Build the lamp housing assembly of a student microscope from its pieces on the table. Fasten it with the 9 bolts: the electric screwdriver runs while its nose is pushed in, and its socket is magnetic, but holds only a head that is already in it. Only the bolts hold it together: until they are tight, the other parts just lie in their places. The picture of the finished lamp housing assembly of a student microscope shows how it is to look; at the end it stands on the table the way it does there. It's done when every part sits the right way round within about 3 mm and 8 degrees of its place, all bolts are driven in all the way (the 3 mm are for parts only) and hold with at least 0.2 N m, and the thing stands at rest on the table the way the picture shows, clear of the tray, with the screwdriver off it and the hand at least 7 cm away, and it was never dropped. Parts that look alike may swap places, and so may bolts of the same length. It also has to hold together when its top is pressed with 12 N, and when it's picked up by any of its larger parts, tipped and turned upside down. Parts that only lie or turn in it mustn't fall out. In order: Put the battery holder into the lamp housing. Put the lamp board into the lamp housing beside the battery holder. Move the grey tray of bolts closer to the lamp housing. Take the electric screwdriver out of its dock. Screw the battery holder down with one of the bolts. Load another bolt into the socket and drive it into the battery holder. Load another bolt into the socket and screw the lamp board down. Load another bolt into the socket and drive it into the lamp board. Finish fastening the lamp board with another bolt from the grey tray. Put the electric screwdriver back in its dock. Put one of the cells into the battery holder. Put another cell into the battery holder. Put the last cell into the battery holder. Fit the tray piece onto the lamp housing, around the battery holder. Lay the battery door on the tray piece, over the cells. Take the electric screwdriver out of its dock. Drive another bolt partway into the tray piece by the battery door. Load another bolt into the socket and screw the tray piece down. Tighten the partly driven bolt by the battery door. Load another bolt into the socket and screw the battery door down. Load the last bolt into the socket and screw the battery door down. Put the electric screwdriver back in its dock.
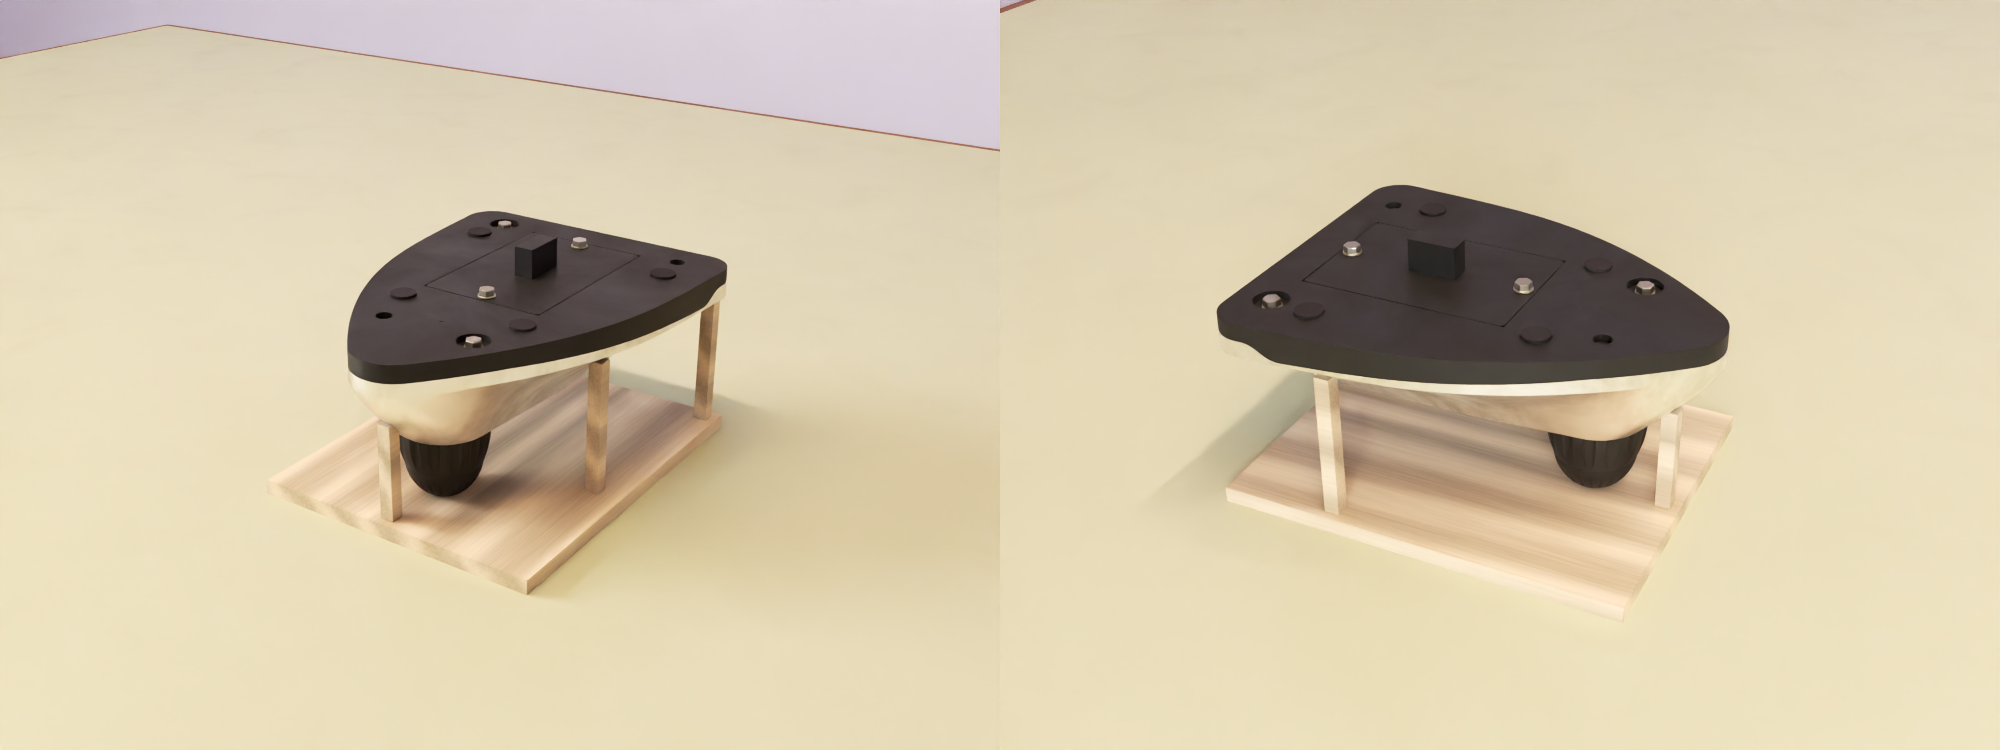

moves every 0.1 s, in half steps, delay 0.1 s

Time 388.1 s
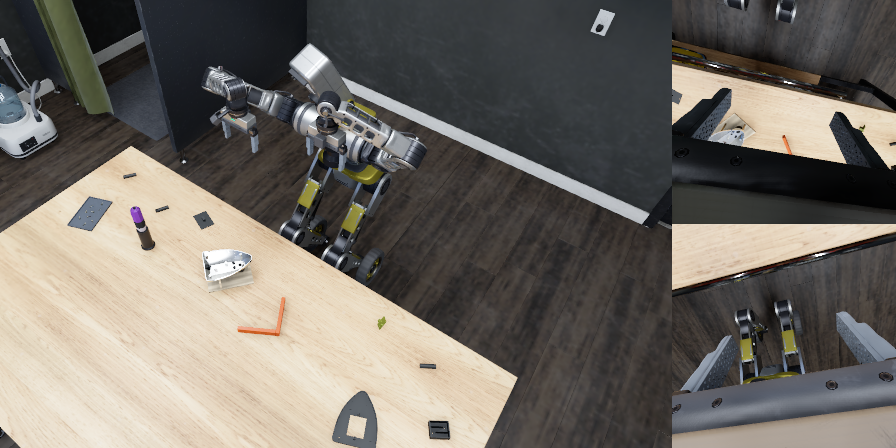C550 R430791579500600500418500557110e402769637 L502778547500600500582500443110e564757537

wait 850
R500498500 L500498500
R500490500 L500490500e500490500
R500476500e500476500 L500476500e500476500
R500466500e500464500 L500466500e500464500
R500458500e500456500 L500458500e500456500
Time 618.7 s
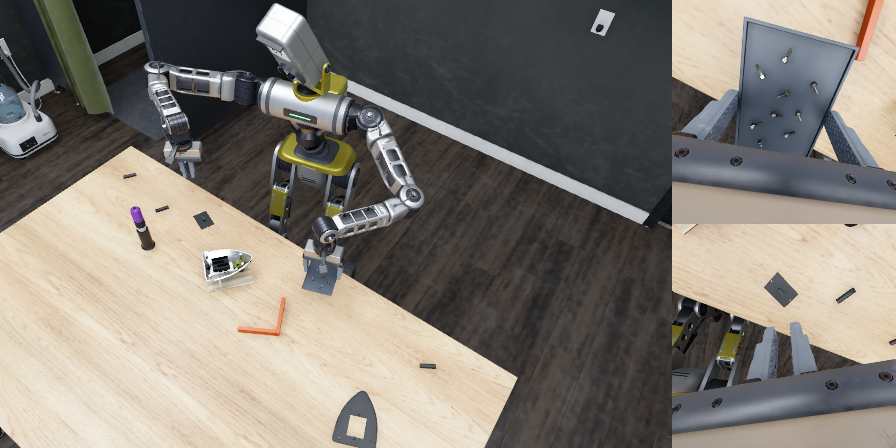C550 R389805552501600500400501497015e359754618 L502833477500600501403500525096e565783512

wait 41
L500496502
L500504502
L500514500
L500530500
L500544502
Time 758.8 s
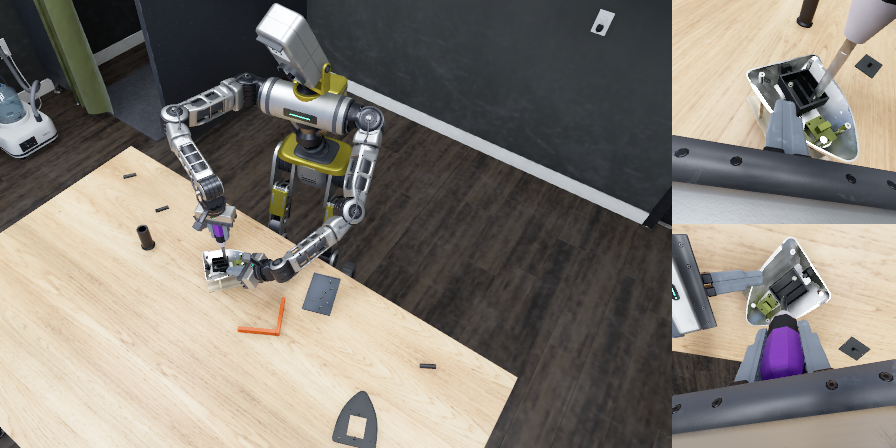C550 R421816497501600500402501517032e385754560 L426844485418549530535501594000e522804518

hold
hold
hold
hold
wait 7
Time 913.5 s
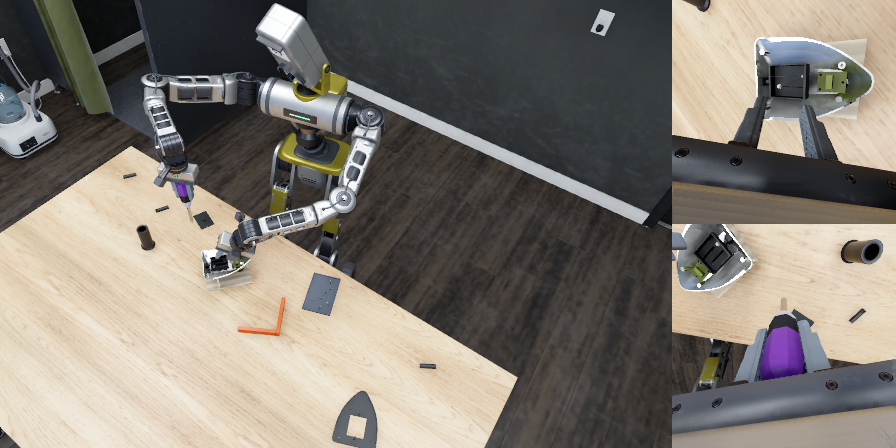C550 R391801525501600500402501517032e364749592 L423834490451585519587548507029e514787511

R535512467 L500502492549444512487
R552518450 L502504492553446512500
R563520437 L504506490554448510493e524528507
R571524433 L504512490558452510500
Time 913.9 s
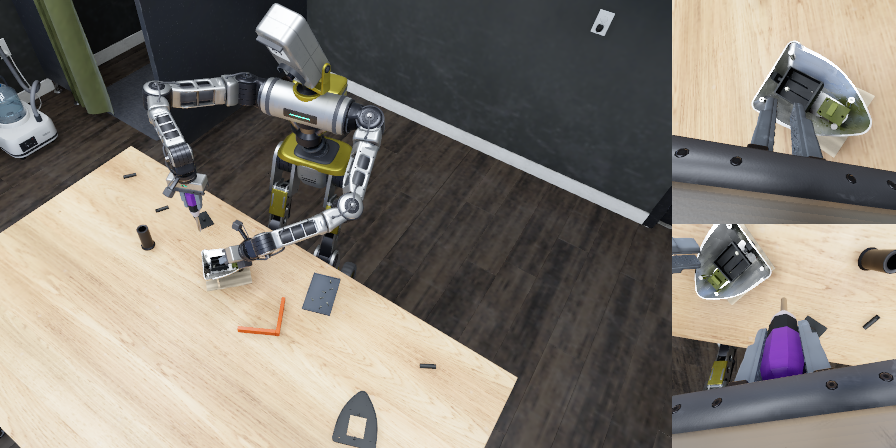C550 R401805516501600501402501517032e368749583 L423835488434571525568542560009e519794513

R571524433 L506516490558456510500
R566524439 L506520492554462508500
R554522450 L506522494548470504491
R537520466e535506465 L504522496534480503500
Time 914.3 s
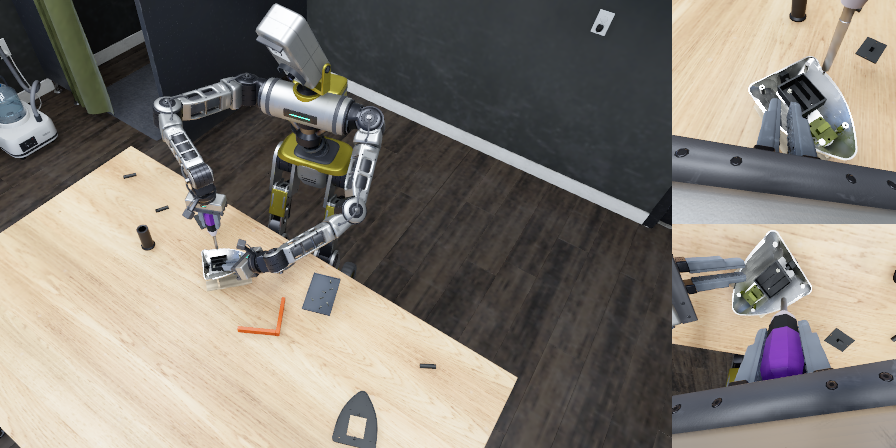C550 R416810502501600501401501517032e379751566 L424839486422555529542512590000e522801515

R523518479 L502522498520488503500e496510508
R512514490 L502518500508494502500
R504512498 L500514500
R498508502 L500512500500500500500
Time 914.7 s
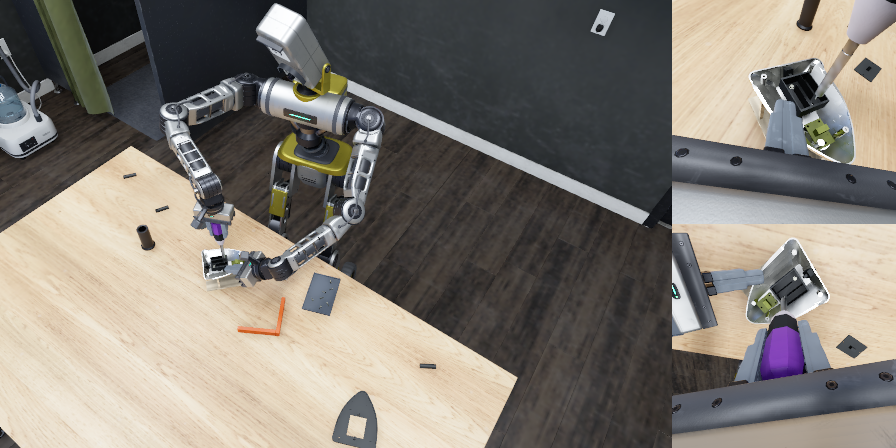C550 R420814498501600501402501517032e384753560 L425843485418549530535500594000e521803517

R498504500 L500506500
hold
hold
R500498502
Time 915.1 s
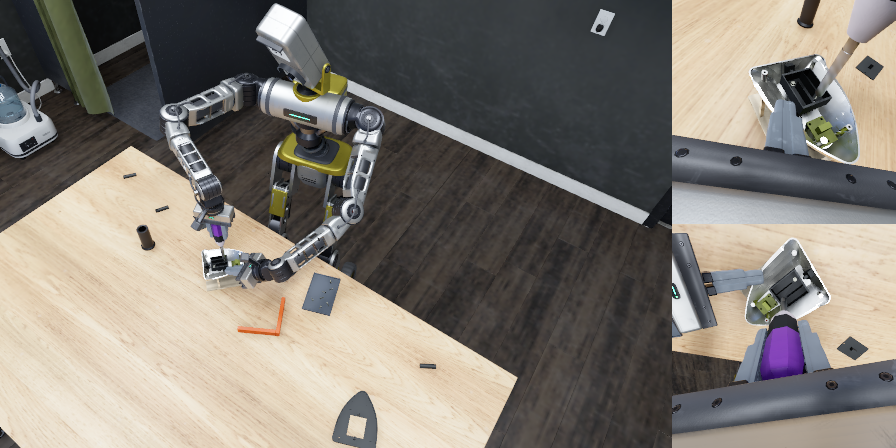C550 R420816498501600500402501517032e384754560 L425844485418549530535500594000e521804518

hold
hold
hold
hold
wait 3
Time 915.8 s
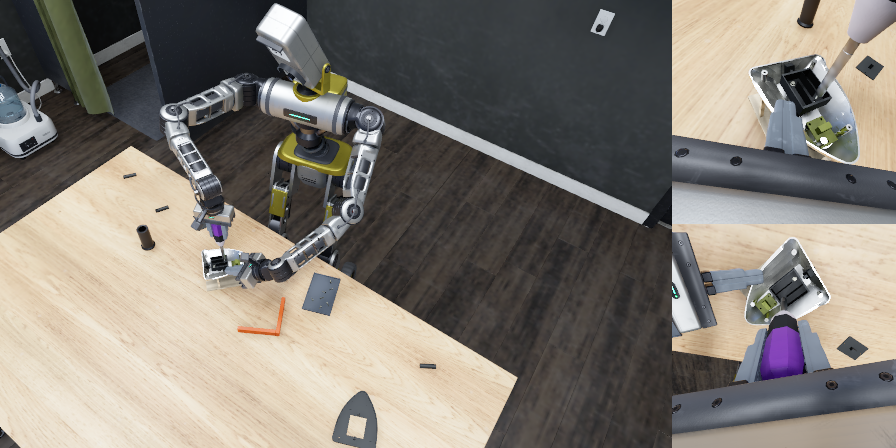C550 R420816498501600501402501517032e384754560 L425844485418549530535500594000e521804518

hold
hold
hold
hold
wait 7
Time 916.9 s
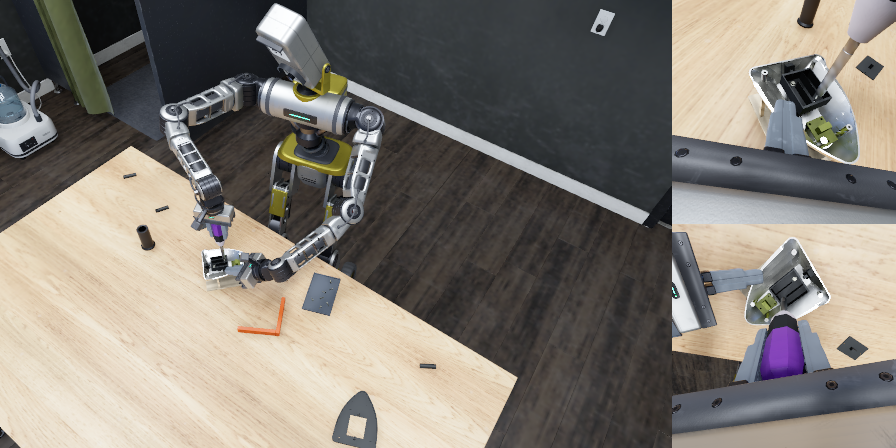C550 R420816498501600501402501517032e384754560 L425844485418549530535500594000e521804518

hold
hold
hold
hold
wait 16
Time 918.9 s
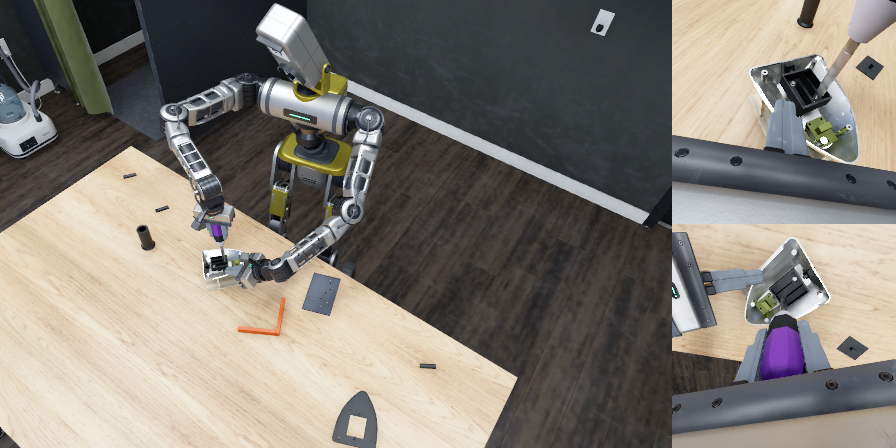C550 R420816498501600501402501517032e384754560 L425844485418549530535500594000e521804518

hold
hold
hold
hold
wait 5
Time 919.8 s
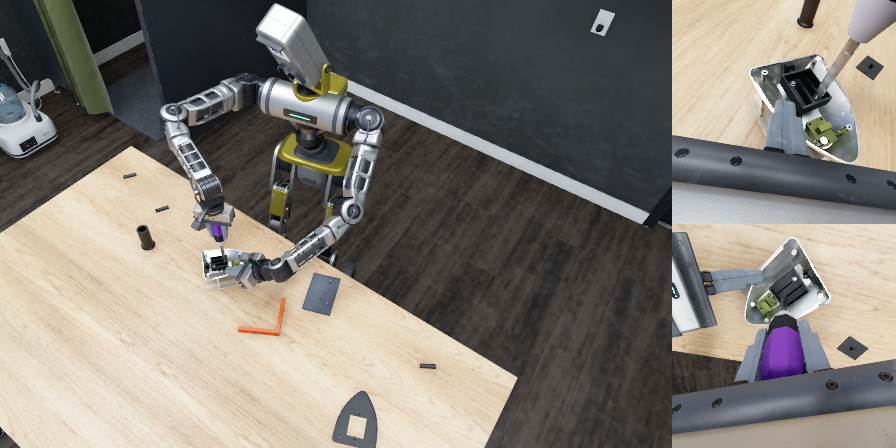C550 R420816498501600501402501517032e384754560 L425844485418549530535500594000e521804518

hold
hold
hold
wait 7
R500500500
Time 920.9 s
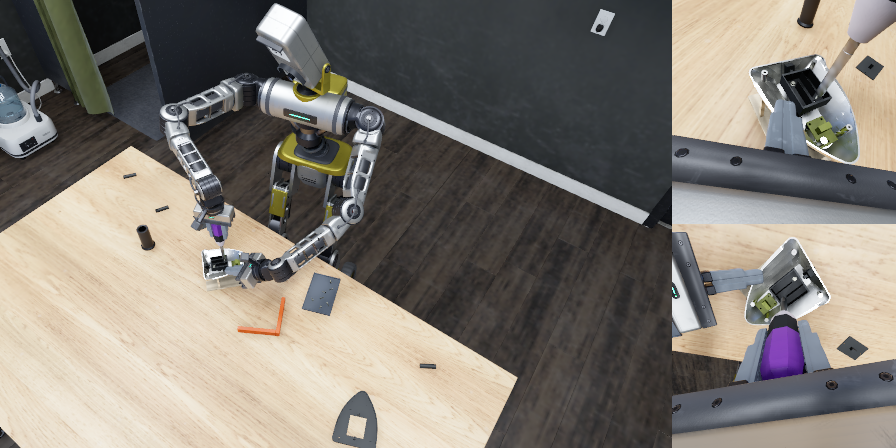C550 R420816498501600501402501517032e384754560 L425844485418549530535500594000e521804518

hold
R502502500
R502502500
R500502500
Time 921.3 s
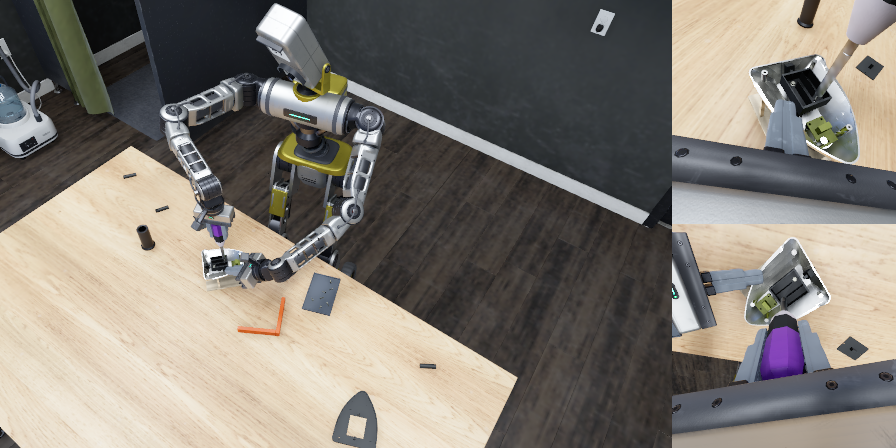C550 R420816498501600501402501517032e384754560 L425844485418549530535500594000e521804518

hold
R500500502
R500502502
R500502500
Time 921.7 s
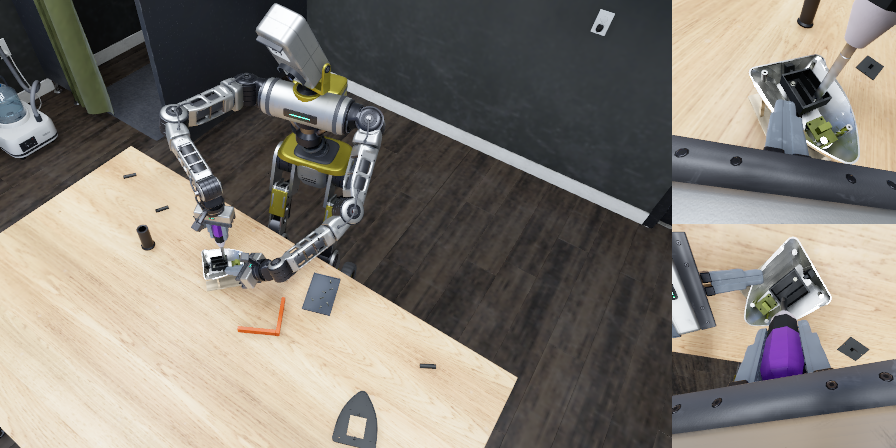C550 R420817498501600501402501517032e384754560 L425844485418549530535500594000e521804518

R500502498
R500502500
hold
hold
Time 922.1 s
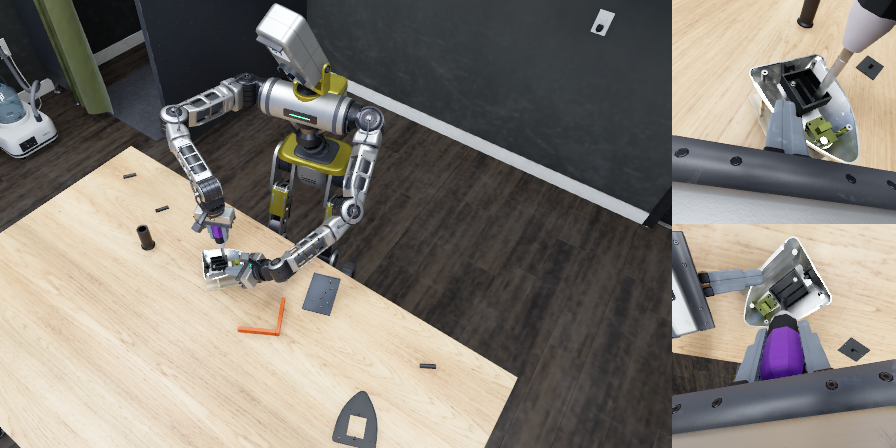C550 R420818498501600501402501517032e384755560 L425844485418549530535500594000e521804518

hold
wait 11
R500500500
hold
R500500500
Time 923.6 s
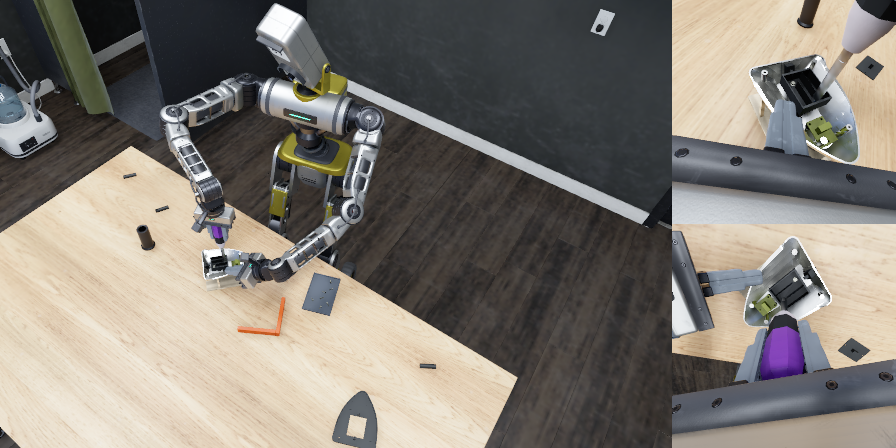C550 R420818498501600501402501517032e384755560 L425844485418549530535500594000e521804518

R500500500
R500502500
R500502500
hold
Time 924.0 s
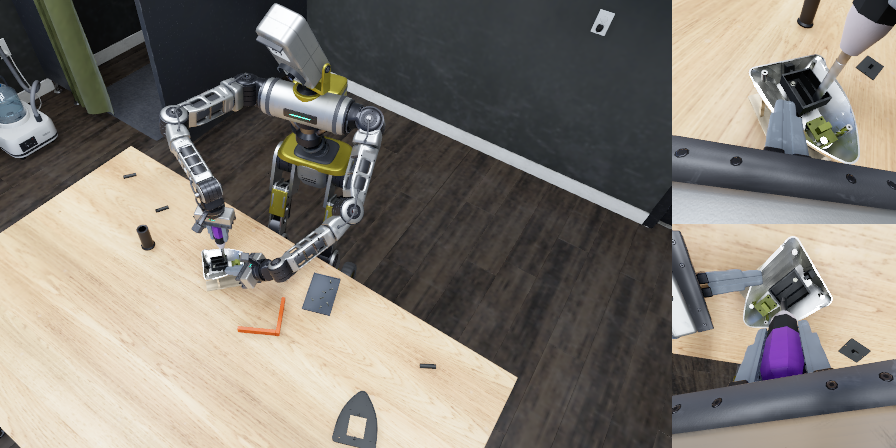C550 R420819498501600501402501517032e384755560 L425844485418549530535500594000e521804518

R500502500
hold
hold
hold
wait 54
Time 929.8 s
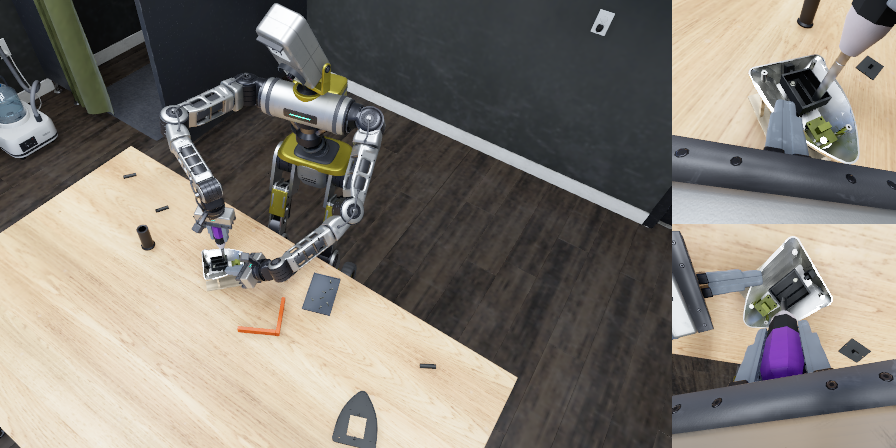C550 R420819498501600500402501517032e384755560 L425844485418549530535500594000e521804518

hold
hold
R500506500
R500508500
R500512500
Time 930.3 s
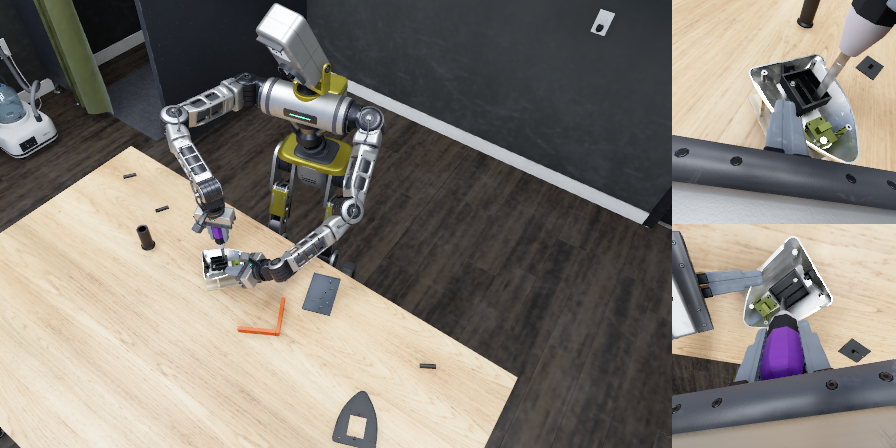C550 R420819498501600500402501517032e384755560 L425844485418549530535500594000e521804518

R500512500
hold
hold
R500510500
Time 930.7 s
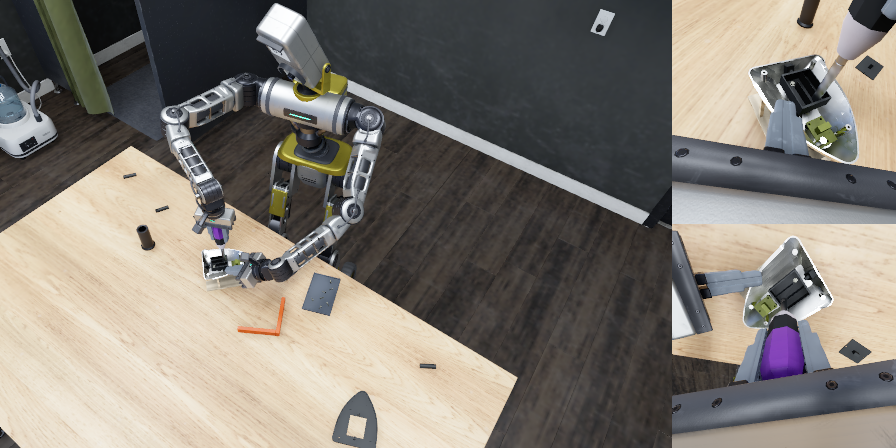C550 R420820498501600500402501517032e384756560 L425844485418549530535500594000e521804518

hold
hold
hold
hold
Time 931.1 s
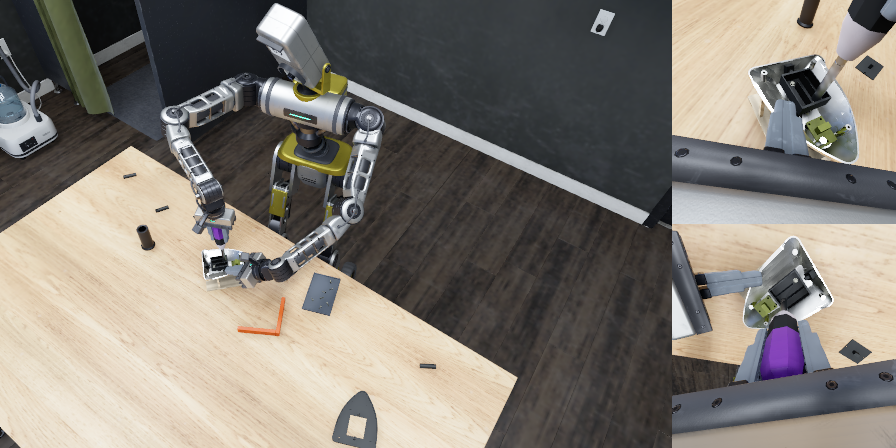C550 R420820498501600500402501517032e384756560 L425844485418549530535500594000e521804518

hold
hold
hold
hold
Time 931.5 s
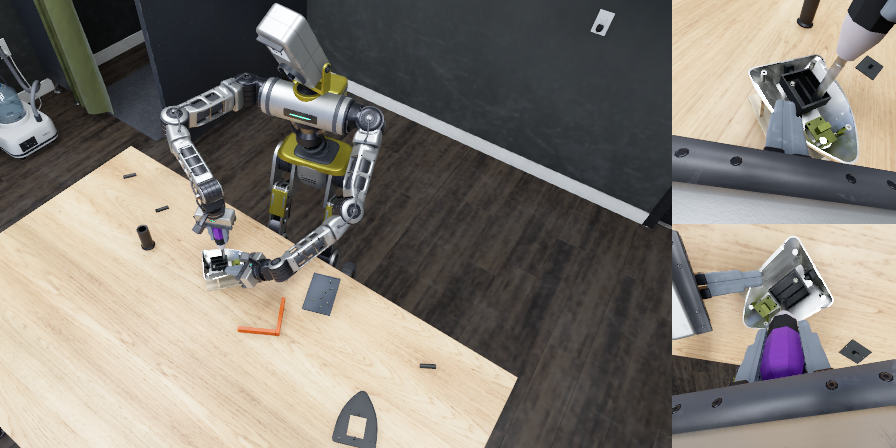C550 R420820498501600500402501517032e384756560 L425844485418549530535500594000e521804518

hold
hold
R500510500
hold
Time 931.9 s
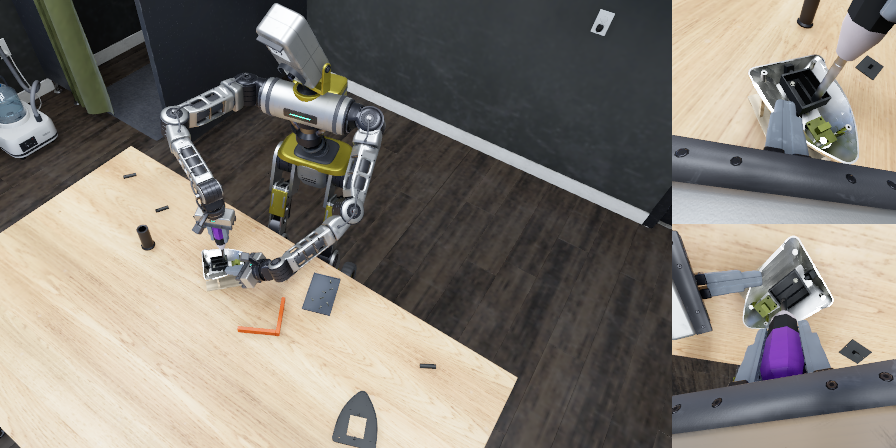C550 R420820498501600500402501517032e384756560 L425844485418549530535500594000e521804518

hold
hold
hold
hold
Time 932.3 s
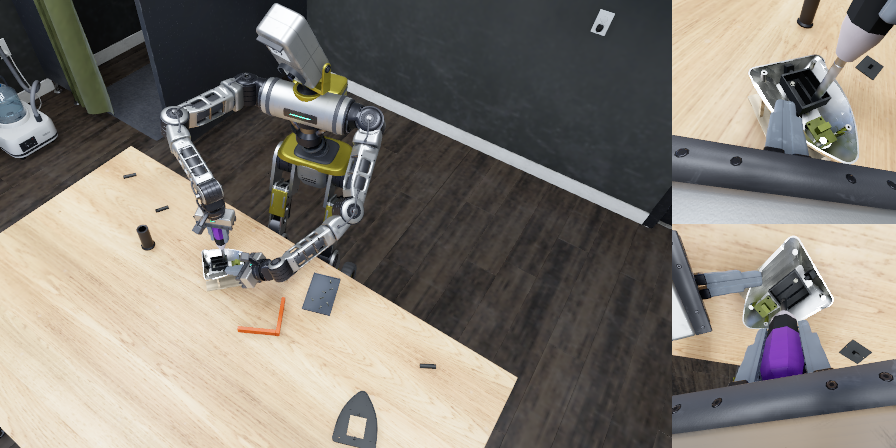C550 R420820498501600500402501517032e384756560 L425844485418549530535500594000e521804518

hold
hold
hold
hold
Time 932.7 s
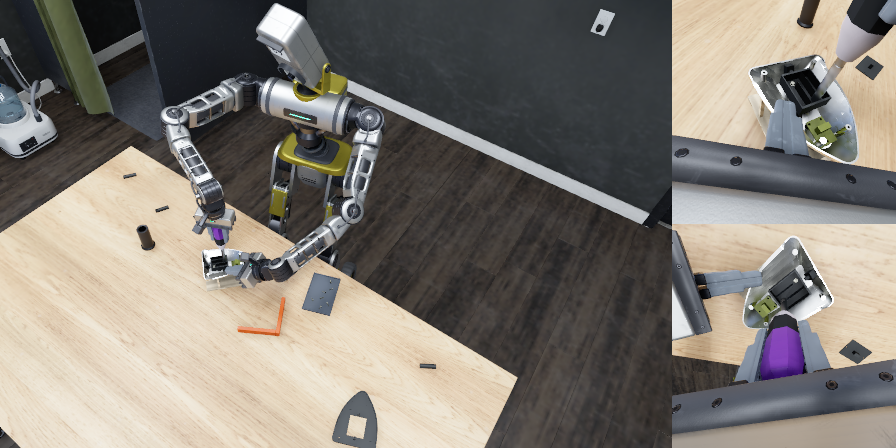C550 R420820498501600500402501517032e384756560 L425844485418549530535500594000e521804518

hold
hold
hold
hold
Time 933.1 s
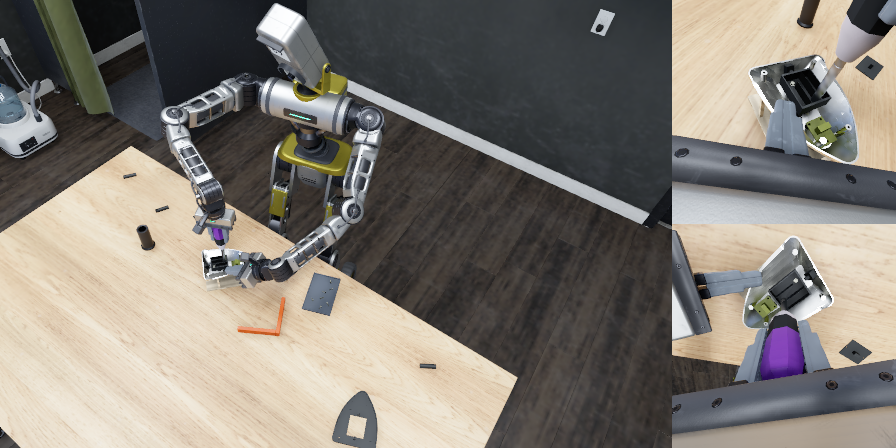C550 R420820498501600500401501517032e384756560 L425844485418549530535500594000e521804518

hold
hold
hold
R500508500
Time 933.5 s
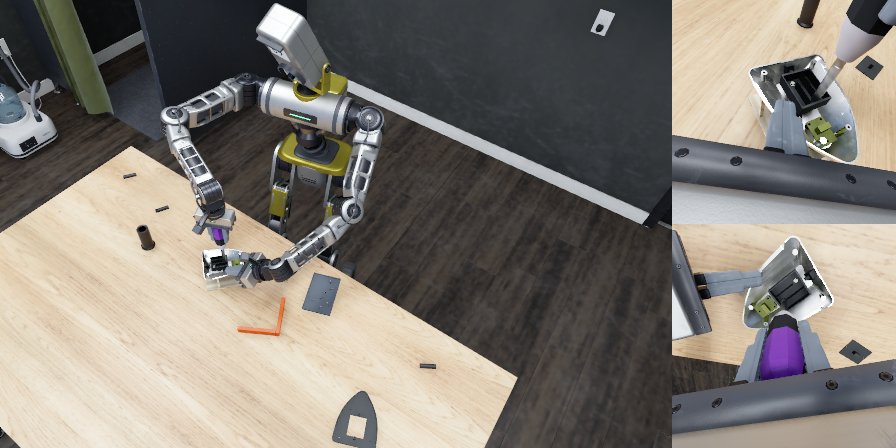C550 R420820498501600500402501517032e384756560 L425844485418549530535500594000e521804518

R500510500
hold
hold
hold
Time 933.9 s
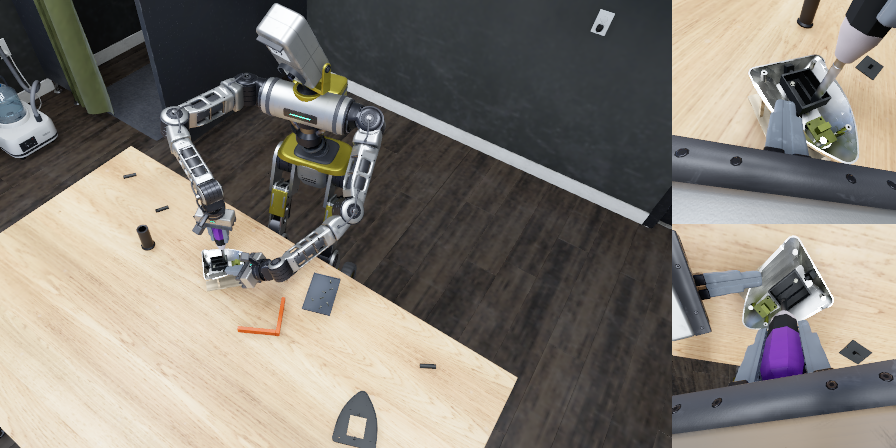C550 R420821498501600500402501517032e384756560 L425844485418549530535500594000e521804518

hold
hold
hold
hold
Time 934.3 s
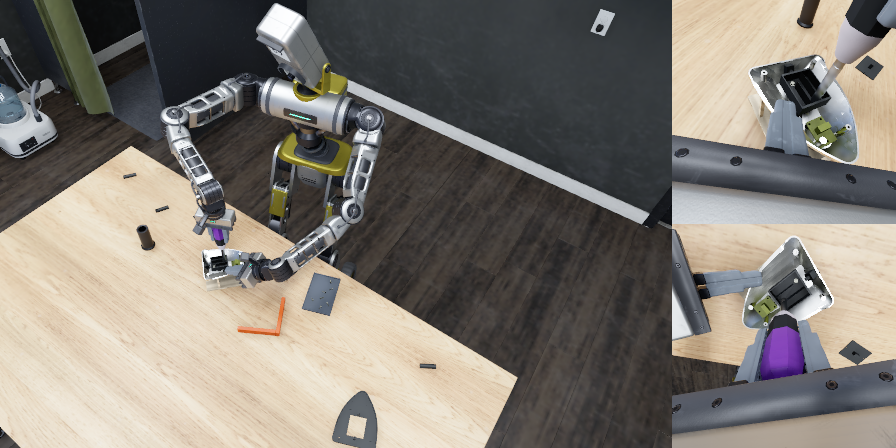C550 R420821498501600500401501517032e384756560 L425844485418549530535500594000e521804518

hold
hold
hold
hold
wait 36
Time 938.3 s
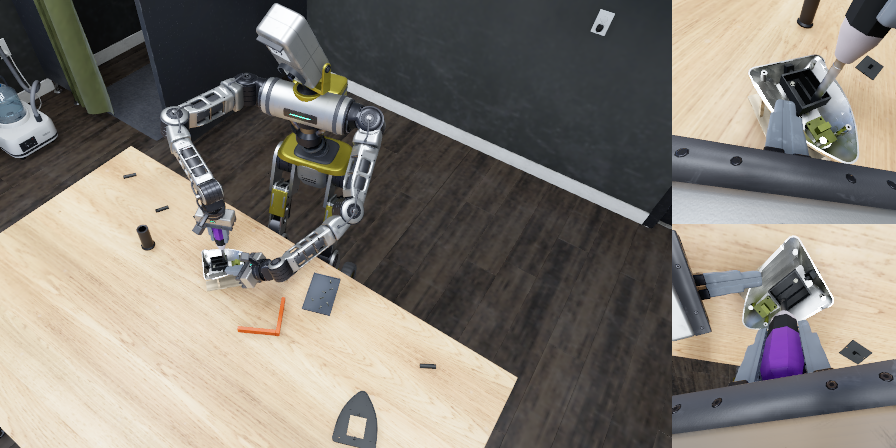C550 R420821498501600500402501517032e384756560 L425844485418549530535500594000e521804518

hold
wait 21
L500502498
L500504498
R500506500 L500506498
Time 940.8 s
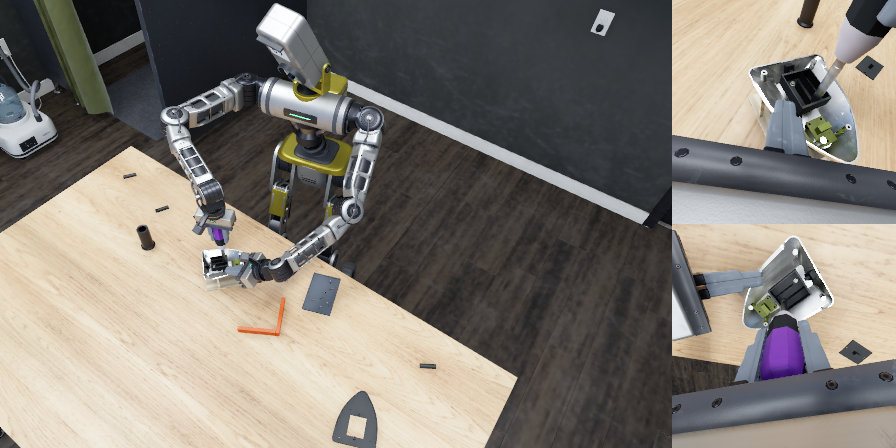C550 R420821498501600500402501517032e384756560 L425844485418549530535500594000e520804518

R500504500 L500510500
R500502500 L500510500
R500502500 L500510498
R500500500
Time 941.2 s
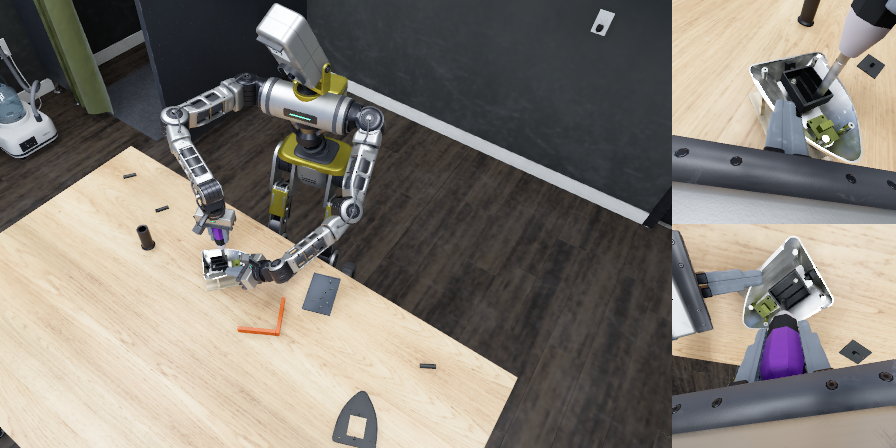C550 R420820498501600500402501517032e384756560 L425845485418549530535500594000e520804518

R500498500 L502512500
R500494500
R500490500
R500480500
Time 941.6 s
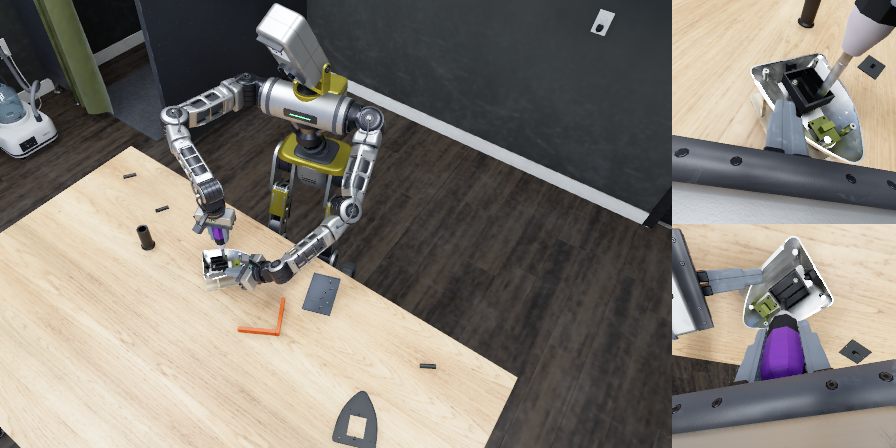C550 R420820498501600500401501517032e384756560 L425845485418548530535501594000e519804518

R498474498
R492476494
R486476489
R475480481
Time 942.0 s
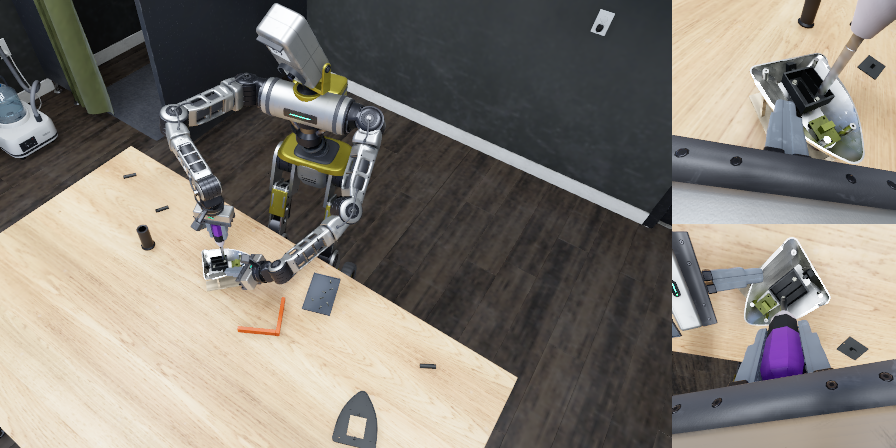C550 R420816498501600501402501517032e384754560 L425845485418548530535501594000e519804518

R469486477 L504508500
R471496479 L508500500
R479504485 L510490500
R490510492 L508476500
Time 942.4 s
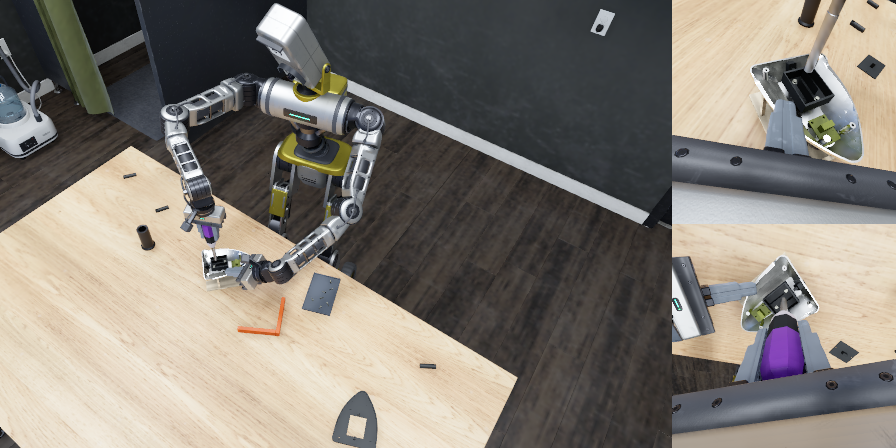C550 R414813494501600501402501517032e385754560 L425845485418549530535500594000e520804518

R498510498 L508470502
R500508500 L506478504
R500506500 L502492508
L500504508
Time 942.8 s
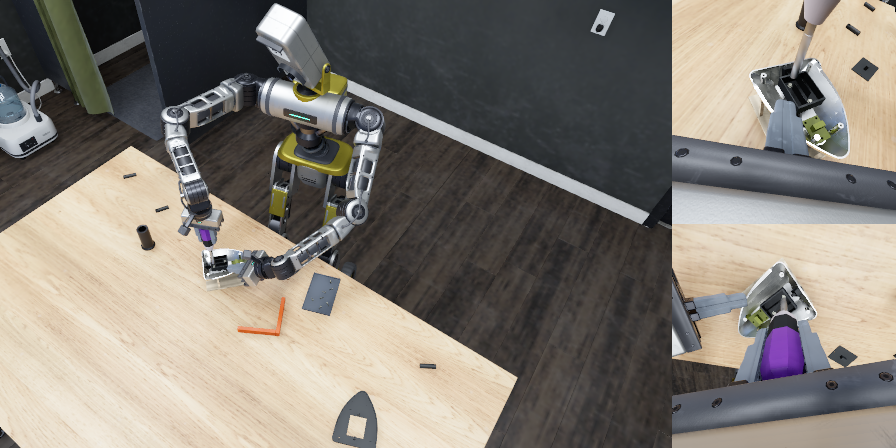C550 R412815493501600500402501517032e385755559 L427841485418549530535500594000e524804517

L500514506
L500516504
L500514502
L500508500498500500500
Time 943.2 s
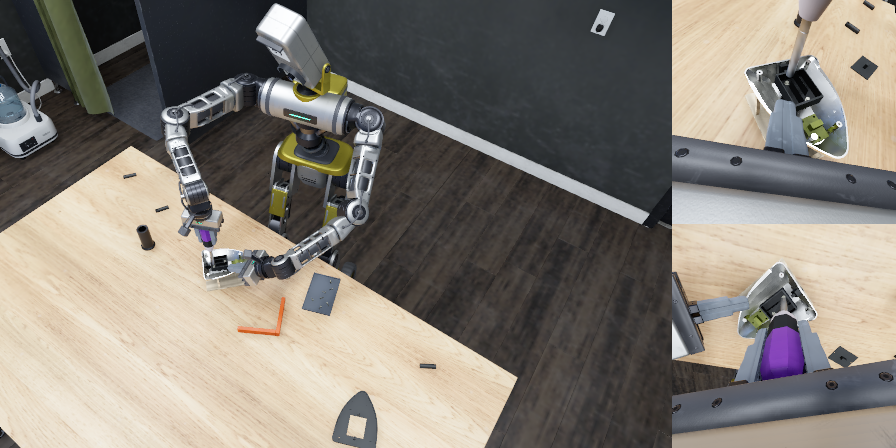C550 R412816493501600500402501517032e385756559 L427842486418549530535500594000e525805518

L500506500
L500502502500500500500
hold
L500500500
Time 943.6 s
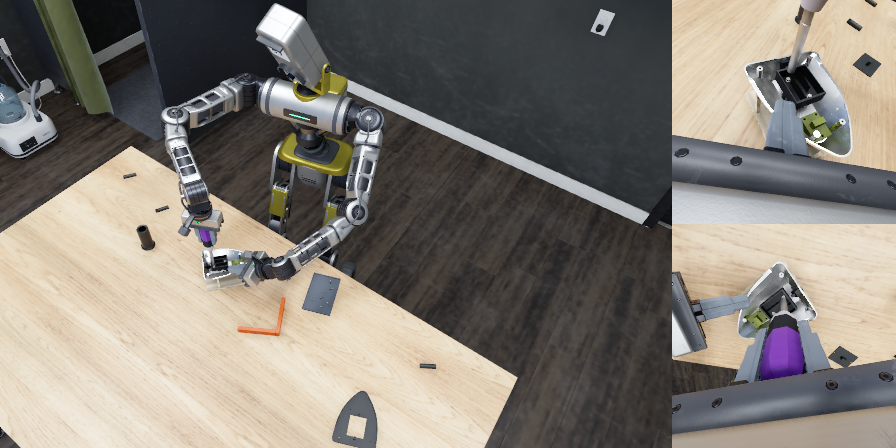C550 R412816493501600500402501517032e385756559 L427844486418550530535501594000e524805518

hold
hold
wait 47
R500500500
R500504500
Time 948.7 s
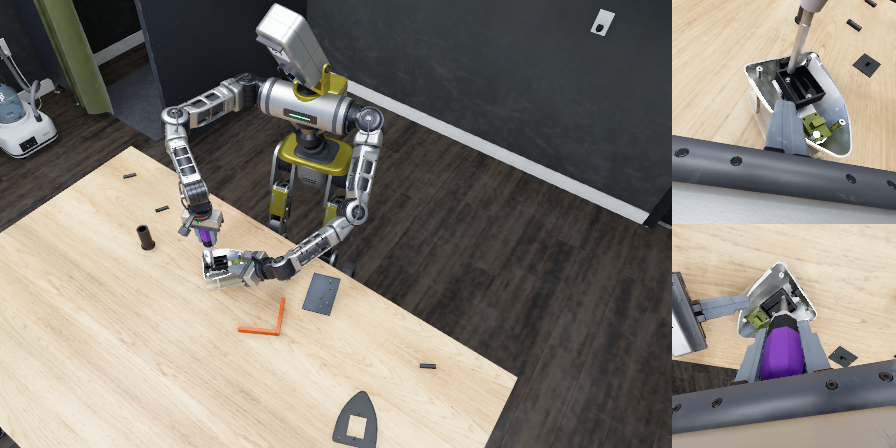C550 R412816493501600500402501517032e385756559 L427844486418549530535501594000e524805518

R500506500
R500506500
R502504500
R502502500
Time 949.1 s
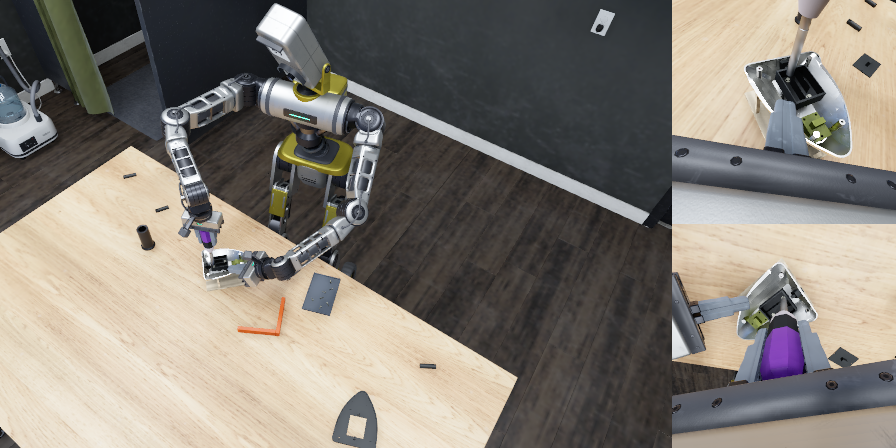C550 R412817493501600501402501517032e385756559 L427844486418549530535501594000e524805518

R500502500e502494498
R500502500
R500500498
R500500500
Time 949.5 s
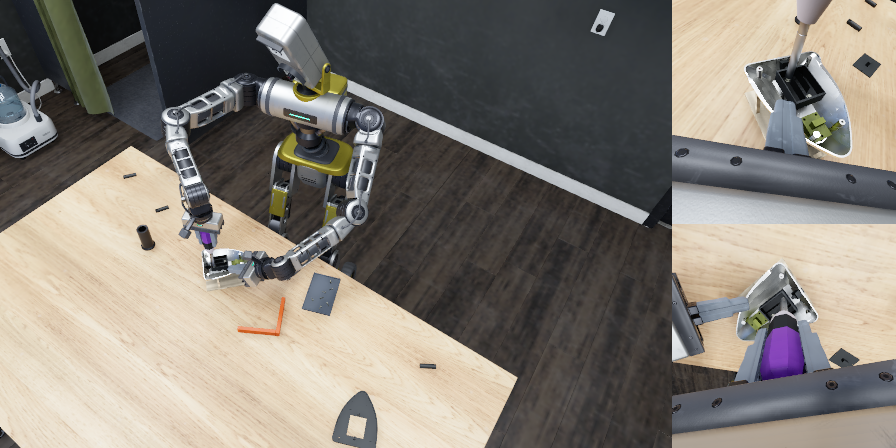C550 R412818492501600500402501517032e385756559 L427844486418549530535501594000e524805518

R500500500
hold
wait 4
R500500500
R500502500
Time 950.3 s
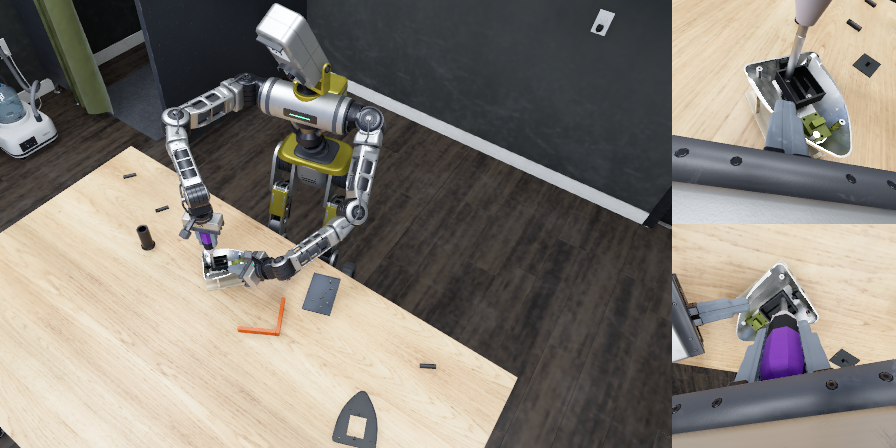C550 R412819492501600500402501517032e386756559 L427844486418549530535501594000e524805518

R500506500
R500508500
R500510500
R500512500
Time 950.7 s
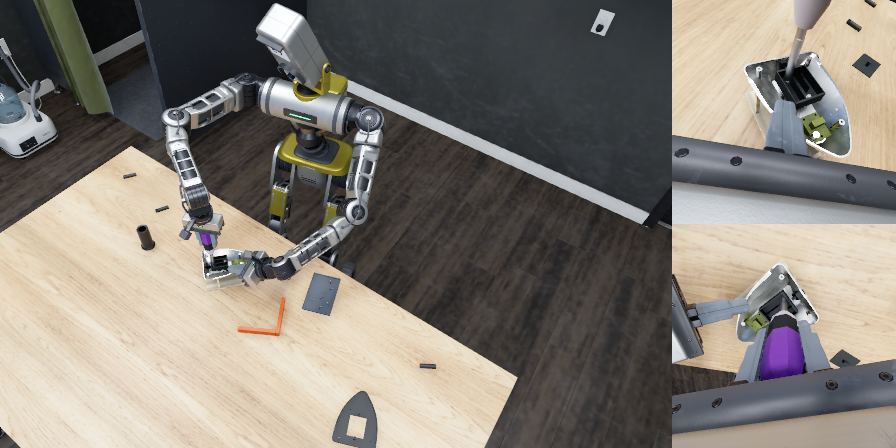C550 R412819492501600500402501517032e386757559 L427844487418549530535501594000e524805518

R500512500
hold
R500510502
hold
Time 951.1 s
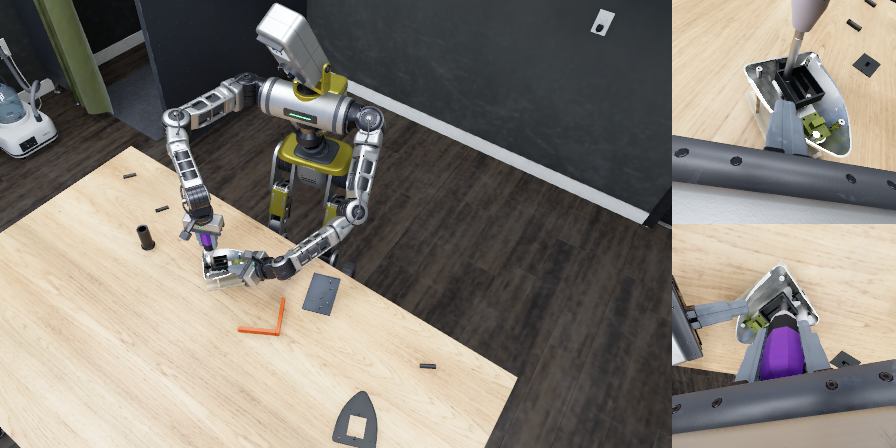C550 R412820492500600500402500517032e386757559 L427844487418549530535501594000e524805518

hold
hold
hold
hold
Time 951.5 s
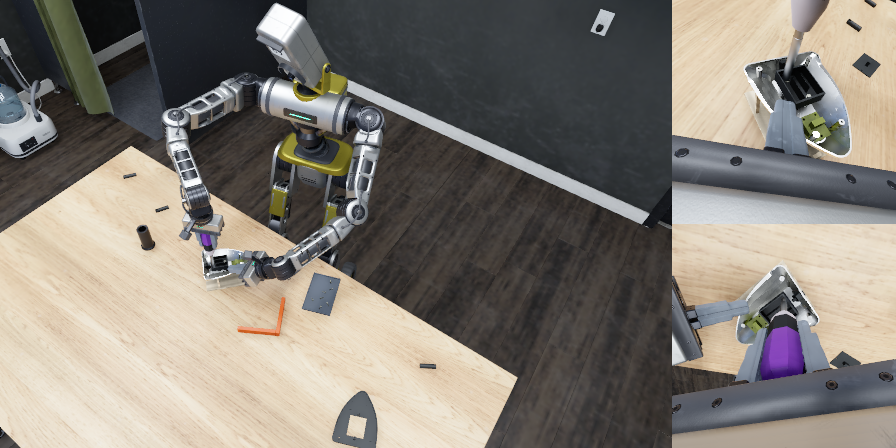C550 R412820492501600499402501517032e385757559 L427844487418549530535501594000e524805518

hold
hold
R500512504
hold
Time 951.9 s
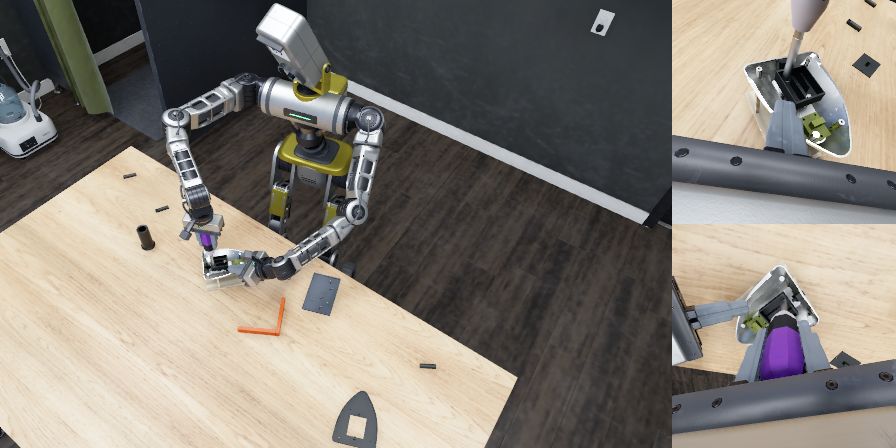C550 R412820492501600500402501517032e386757559 L427844487418549530535501594000e524805518

hold
hold
hold
hold
